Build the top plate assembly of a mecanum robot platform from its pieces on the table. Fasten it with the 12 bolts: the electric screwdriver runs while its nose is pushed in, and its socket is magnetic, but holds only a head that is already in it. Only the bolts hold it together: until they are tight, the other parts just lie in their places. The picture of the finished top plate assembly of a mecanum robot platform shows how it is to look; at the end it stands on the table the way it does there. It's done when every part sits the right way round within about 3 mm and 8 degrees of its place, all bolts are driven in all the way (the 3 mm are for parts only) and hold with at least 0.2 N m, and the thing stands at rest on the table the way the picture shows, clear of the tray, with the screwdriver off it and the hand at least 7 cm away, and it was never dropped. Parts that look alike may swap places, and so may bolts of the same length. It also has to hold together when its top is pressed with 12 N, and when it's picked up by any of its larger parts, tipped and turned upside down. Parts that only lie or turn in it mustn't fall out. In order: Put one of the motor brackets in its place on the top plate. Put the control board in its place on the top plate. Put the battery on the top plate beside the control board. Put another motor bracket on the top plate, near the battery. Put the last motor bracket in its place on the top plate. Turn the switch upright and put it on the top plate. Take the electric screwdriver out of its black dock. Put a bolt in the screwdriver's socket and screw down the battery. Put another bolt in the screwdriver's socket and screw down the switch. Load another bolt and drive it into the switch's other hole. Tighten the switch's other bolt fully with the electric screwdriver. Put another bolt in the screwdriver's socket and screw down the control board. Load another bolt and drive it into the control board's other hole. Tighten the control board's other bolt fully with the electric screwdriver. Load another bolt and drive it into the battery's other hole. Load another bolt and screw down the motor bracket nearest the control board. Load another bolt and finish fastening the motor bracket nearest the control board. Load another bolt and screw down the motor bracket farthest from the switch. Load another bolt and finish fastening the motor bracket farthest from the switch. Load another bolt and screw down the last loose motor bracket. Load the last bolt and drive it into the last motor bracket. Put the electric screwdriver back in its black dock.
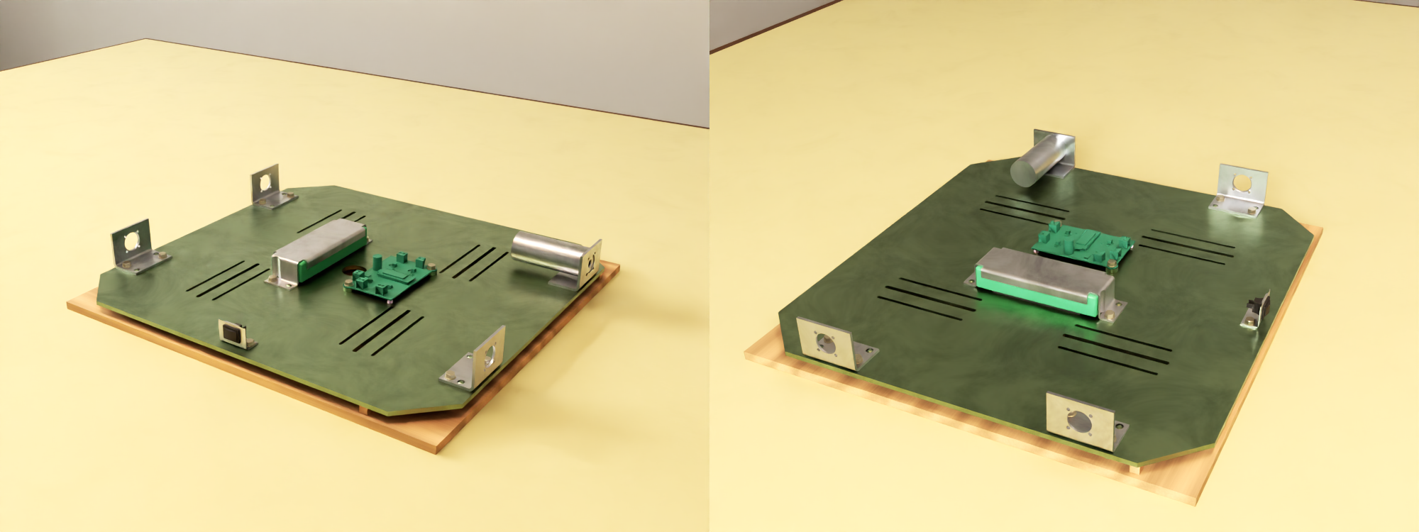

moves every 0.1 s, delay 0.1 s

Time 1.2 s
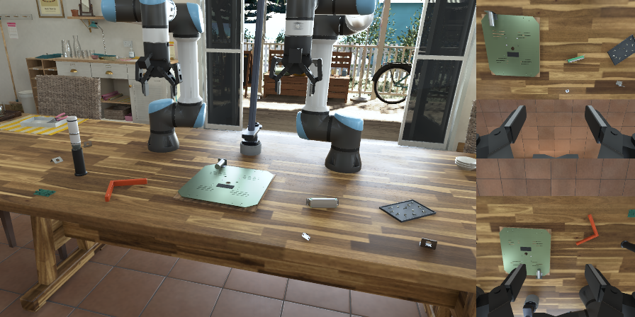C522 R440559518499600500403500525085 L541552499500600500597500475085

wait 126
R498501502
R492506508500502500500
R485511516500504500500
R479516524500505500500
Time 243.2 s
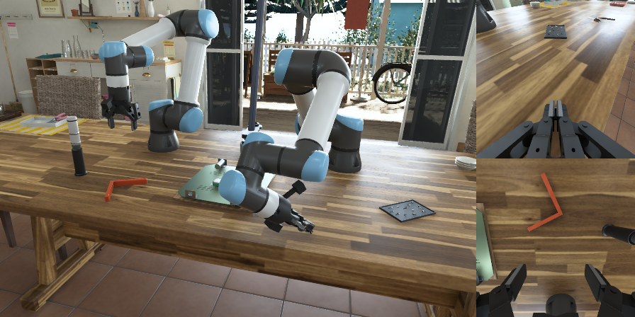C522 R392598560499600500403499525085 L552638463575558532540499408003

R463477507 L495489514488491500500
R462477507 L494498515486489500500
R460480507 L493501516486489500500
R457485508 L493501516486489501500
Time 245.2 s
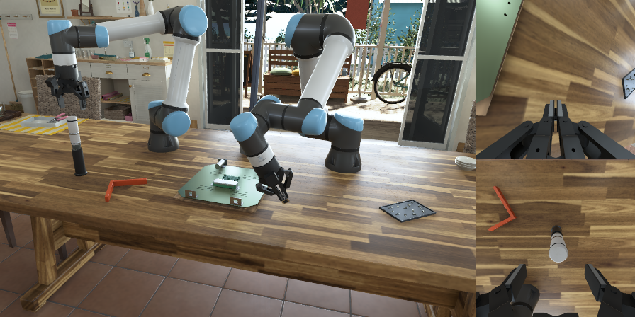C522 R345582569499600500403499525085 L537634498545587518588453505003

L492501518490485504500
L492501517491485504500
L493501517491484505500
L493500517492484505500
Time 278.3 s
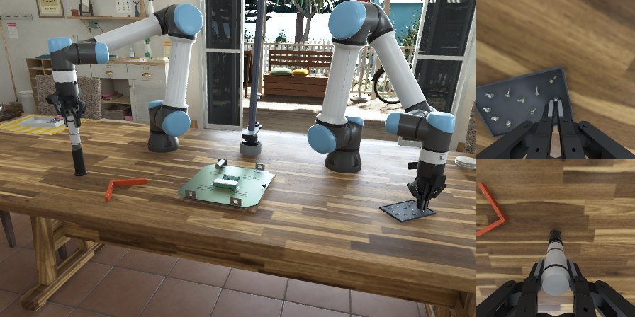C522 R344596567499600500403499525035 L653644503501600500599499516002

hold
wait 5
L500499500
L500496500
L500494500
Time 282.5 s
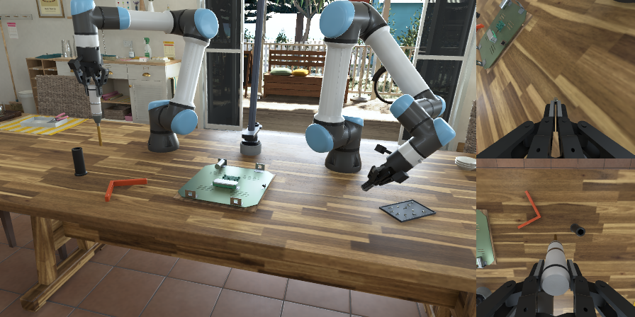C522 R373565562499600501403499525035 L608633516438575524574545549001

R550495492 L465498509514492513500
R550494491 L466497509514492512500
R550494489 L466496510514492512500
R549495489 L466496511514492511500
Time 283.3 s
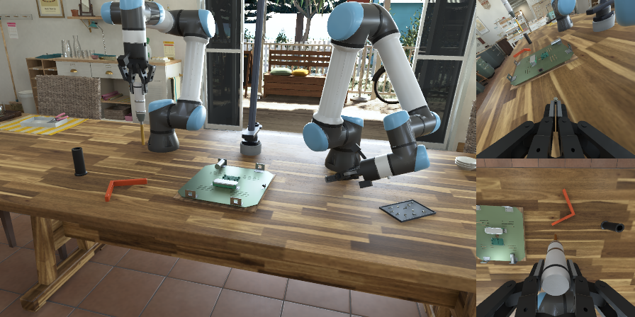C522 R416561554498600500403498525035 L579630524414539532546536581001

R548495492 L467496510517493509500
R547495492 L468496509517493508500
R548495492 L468497509517493507500
R550496492 L470498509516493506500
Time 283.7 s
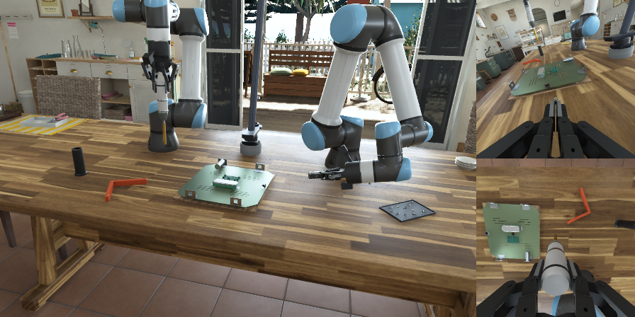C522 R437559551499600500403499526035 L564628528407520531535520592001

R550497491 L474498508514494505500
R549499490 L482498505511496503500
R549501490 L487499503508497502500
R549502490 L492500502505498502500
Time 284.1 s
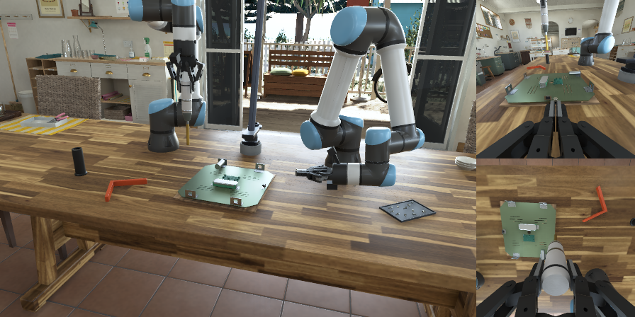C522 R459559548499600500403499525035 L555627531404509527527504596001

R549502490 L495500502503499502500
R549502490 L497500501502499501500
R548502491
R548502491
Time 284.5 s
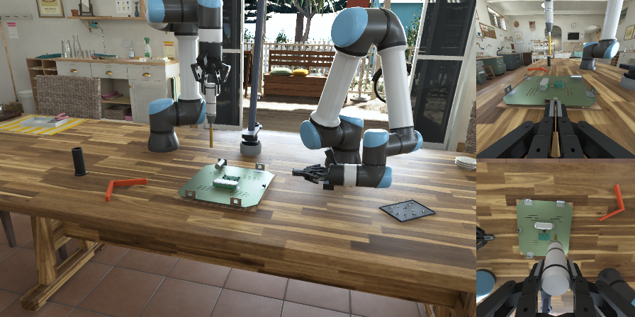C522 R480560544499600500403499526035 L552627531404506526526500597001

R549503490 L500499500
R549502489
R550502489
R550501489
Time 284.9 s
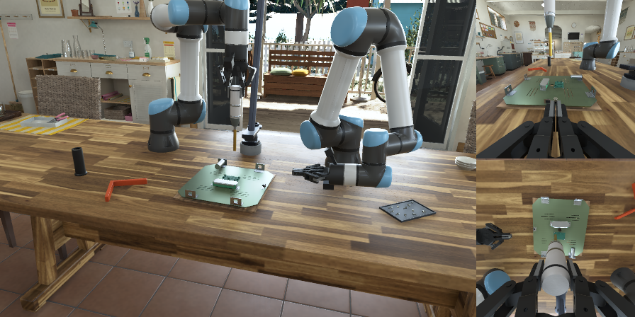C522 R501561540499600500403499525035 L552627531404507526526500597001

R549501489
R549502489
R549503490
R548504491
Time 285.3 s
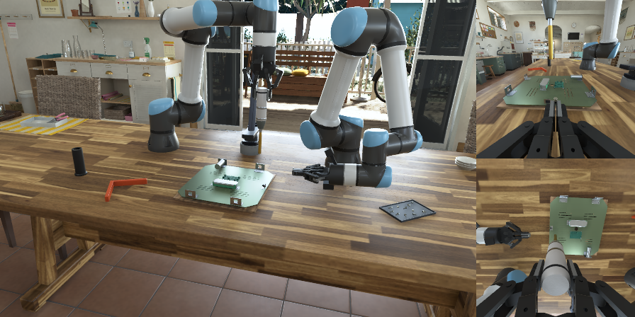C522 R523562536499600500403499525035 L552627531404506526526500597001

R549504490
R547504491
R541504492
R529506494
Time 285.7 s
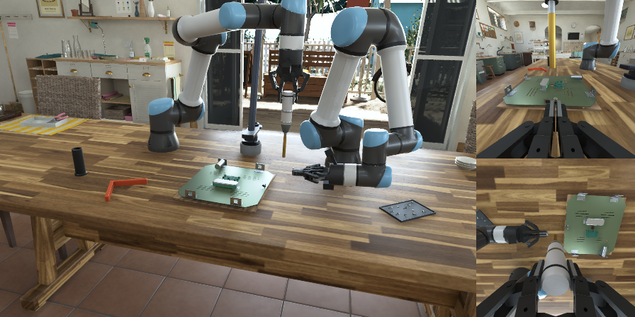C522 R543564533499600500403499525035 L552627531404506526526500597001

R516510496
R506509498
R502506499
R500504500
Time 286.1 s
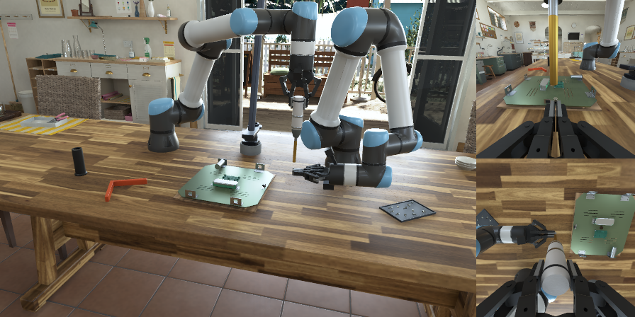C522 R550568531500600500403500525035 L552627531404506525526500597001

R499503500
hold
R499499500
hold
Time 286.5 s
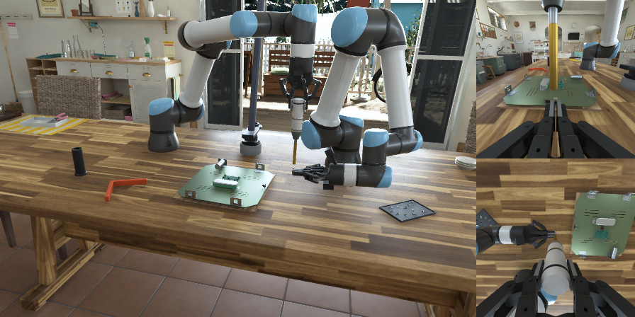C522 R550569532500600500403500525035 L552627531404506526526500597001

hold
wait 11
R500499500500502500500
R500499500500505500500
R500500501500509500500
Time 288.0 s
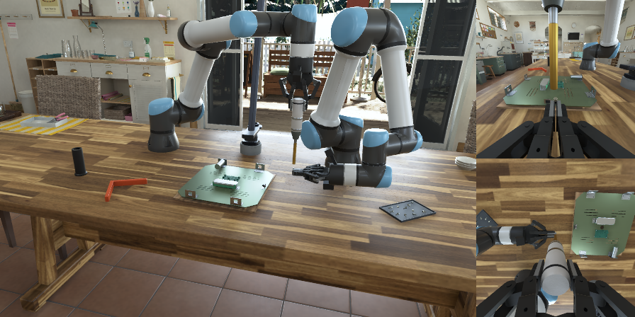C522 R550569532500600500404500527035 L552627531404506526526500597001

R500500501500513500500
R501500501500516500500
R500500500500517500500
R500501501500517500500
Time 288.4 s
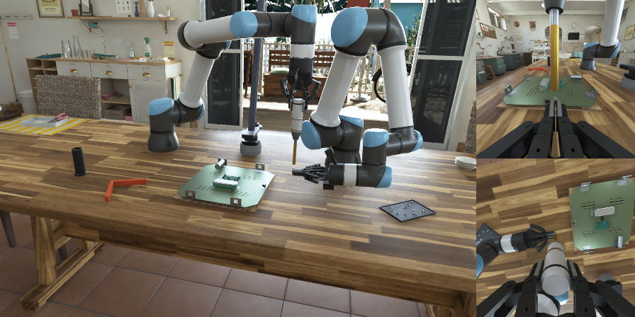C522 R550570532500600500411500547035 L552627531404506526526500597001

R500501501500517500500
R500500501500517500500
R500500500500517500500
R500500501500516500500
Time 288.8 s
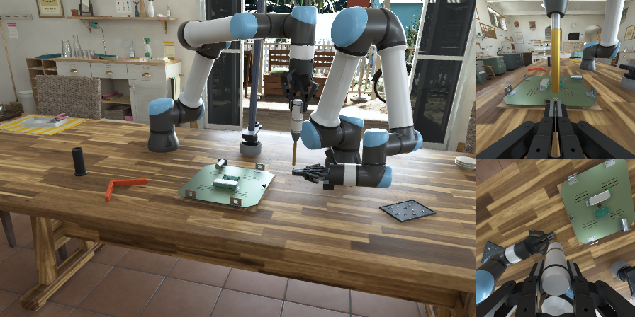C522 R550571532500600500429500570035 L552627531404506526526500597001

R499500501500514500500
R499499501500511500500
R500499500500508500500
R500500500500505500500
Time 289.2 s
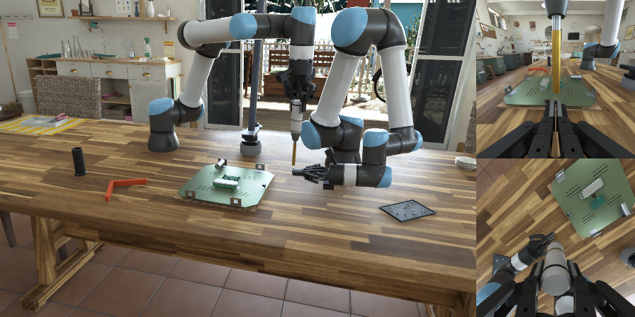C522 R550571532500600500442500581035 L552627531404506526526500597001

R500500501500503500500
R500499501500502500500
hold
hold
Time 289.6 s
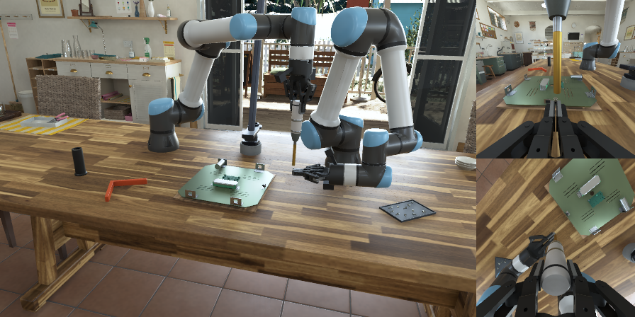C522 R550571533500600500445500583035 L552627531404506526526500597001

hold
hold
R500499500500501500500
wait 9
R499500499
R498502499
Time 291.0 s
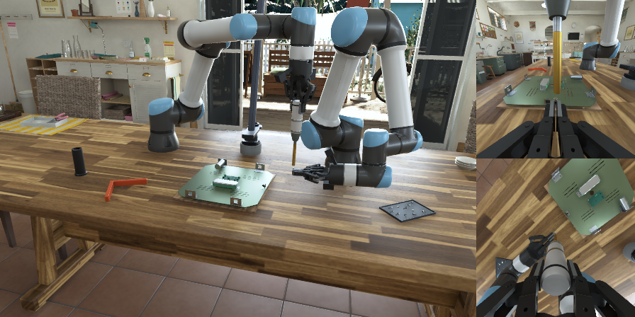C522 R550571533500600500445500584035 L552627531404506526526500597001

R498503499
R498502500
R498502500
R500501500
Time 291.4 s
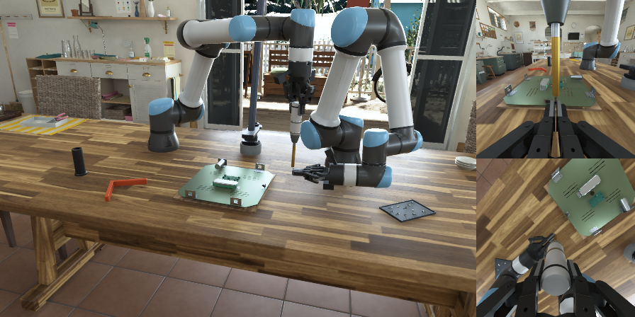C522 R549573532500600500445500584035 L552627531404506526526500597001

R501501500
R501501500
hold
R501500500
